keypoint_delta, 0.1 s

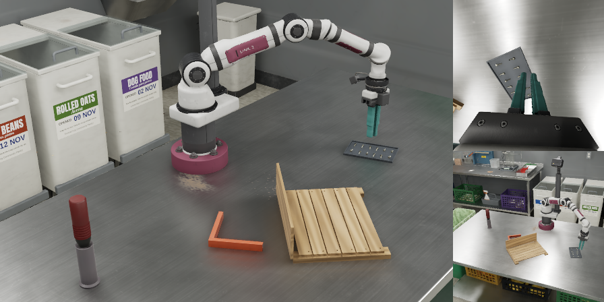R 422 908 1880, -4 100 -9, 79 9 61, 9. Camera 952, -1 45 89, 100 3 0

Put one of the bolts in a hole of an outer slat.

R500497502491499495504501491
